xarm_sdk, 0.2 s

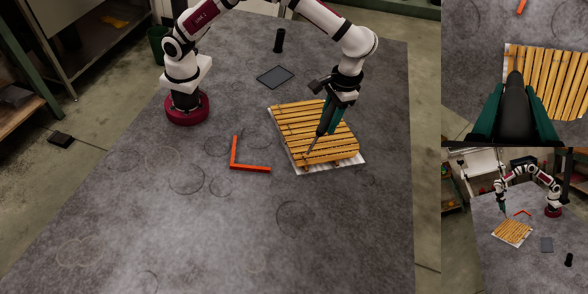R 490 -63 189, 4 -1 -100, -57 82 -4, 34. Camera 403 -648 745, -23 56 -79, 93 38 0
arm.set_servo_cartesian([490.3, -62.7, 189.2, -177.9, 1.7, -145.2])
arm.set_gripper_position(365)

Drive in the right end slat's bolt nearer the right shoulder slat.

arm.set_servo_cartesian([482.5, -78.4, 200.1, -179.6, 8.2, -145.8])
arm.set_gripper_position(261)
